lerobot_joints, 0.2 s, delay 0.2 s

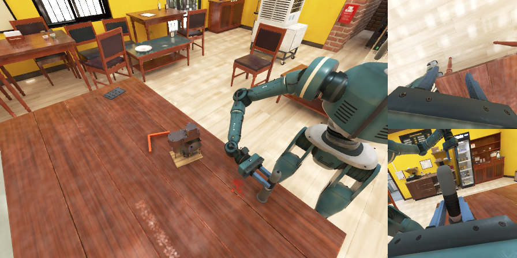R joints 20 54 -50 96 -24 54 -112, 391 -119 136, 8 100 0, 100 -8 -1, 30. L joints 96 61 -85 95 -86 99 91, 471 341 277, 0 0 -100, 84 -54 0, 64. Torso joints 402. Base. Camera 850 -64 766, -48 -53 -70, -74 67 1
{"right_j1.pos": 20.2, "right_j2.pos": 53.8, "right_j3.pos": -50.0, "right_j4.pos": 95.6, "right_j5.pos": -24.1, "right_j6.pos": 53.7, "right_j7.pos": -111.6, "right_grip.pos": 27, "left_j1.pos": 95.7, "left_j2.pos": 61.4, "left_j3.pos": -85.3, "left_j4.pos": 95.2, "left_j5.pos": -86.4, "left_j6.pos": 99.1, "left_j7.pos": 91.1, "left_grip.pos": 58, "t1.pos": 402.0, "forward.pos": 0.0, "left.pos": 0.0, "turn_left.pos": 0.0}

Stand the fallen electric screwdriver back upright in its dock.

{"right_j1.pos": 20.2, "right_j2.pos": 53.5, "right_j3.pos": -50.0, "right_j4.pos": 95.0, "right_j5.pos": -24.2, "right_j6.pos": 53.9, "right_j7.pos": -111.8, "right_grip.pos": 1, "left_j1.pos": 95.7, "left_j2.pos": 61.3, "left_j3.pos": -85.3, "left_j4.pos": 95.1, "left_j5.pos": -86.4, "left_j6.pos": 99.1, "left_j7.pos": 91.1, "left_grip.pos": 58, "t1.pos": 402.0, "forward.pos": 0.0, "left.pos": -0.2, "turn_left.pos": 0.0}
